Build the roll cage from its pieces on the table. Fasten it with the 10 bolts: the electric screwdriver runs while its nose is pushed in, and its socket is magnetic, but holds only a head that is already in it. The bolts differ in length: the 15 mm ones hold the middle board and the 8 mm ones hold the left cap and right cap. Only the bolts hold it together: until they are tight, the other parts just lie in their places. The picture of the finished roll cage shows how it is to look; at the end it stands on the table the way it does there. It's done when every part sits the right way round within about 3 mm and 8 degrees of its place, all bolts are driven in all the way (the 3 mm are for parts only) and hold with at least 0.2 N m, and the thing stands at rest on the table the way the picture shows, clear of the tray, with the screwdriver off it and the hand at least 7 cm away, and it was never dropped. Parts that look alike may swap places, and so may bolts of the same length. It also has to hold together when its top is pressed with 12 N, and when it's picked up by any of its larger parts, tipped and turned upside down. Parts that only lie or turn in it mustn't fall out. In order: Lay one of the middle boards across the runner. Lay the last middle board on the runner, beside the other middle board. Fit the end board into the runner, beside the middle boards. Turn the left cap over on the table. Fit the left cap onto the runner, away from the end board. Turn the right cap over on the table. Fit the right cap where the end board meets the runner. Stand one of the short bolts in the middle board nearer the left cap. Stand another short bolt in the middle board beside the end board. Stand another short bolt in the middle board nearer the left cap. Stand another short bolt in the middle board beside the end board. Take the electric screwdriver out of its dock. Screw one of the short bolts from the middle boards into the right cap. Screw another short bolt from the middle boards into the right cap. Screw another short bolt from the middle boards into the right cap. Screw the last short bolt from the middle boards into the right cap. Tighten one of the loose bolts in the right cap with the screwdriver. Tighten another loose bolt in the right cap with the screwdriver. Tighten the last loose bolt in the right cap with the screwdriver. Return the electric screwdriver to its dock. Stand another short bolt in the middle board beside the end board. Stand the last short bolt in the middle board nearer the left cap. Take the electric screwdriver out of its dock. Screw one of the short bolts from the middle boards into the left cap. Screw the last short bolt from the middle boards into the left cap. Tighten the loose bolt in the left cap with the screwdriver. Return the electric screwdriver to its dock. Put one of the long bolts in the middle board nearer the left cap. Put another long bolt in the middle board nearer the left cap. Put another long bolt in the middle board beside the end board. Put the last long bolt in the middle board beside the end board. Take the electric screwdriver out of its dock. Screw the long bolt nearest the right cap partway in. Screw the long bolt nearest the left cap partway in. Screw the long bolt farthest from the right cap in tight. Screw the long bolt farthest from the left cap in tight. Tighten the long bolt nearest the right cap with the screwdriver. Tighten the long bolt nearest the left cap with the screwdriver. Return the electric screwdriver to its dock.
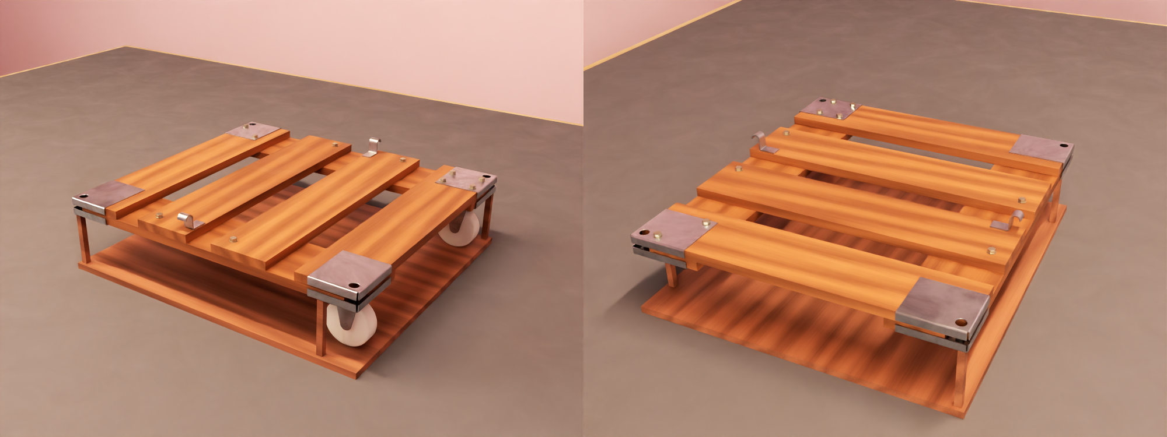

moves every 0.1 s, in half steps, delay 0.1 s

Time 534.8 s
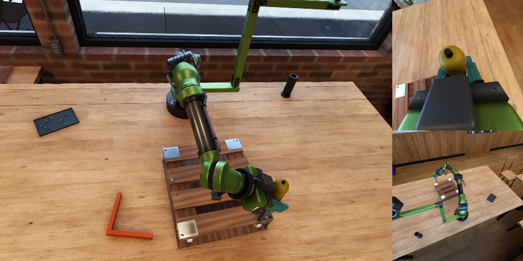C548 R564645326581558510512500401040e498600395

hold
hold
R500510500
hold
hold
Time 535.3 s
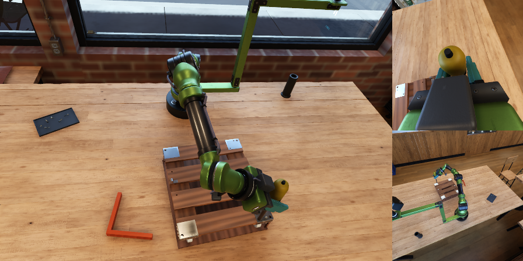C548 R564645326581558510512500401040e498600395

R500510502
hold
hold
R500510500
hold
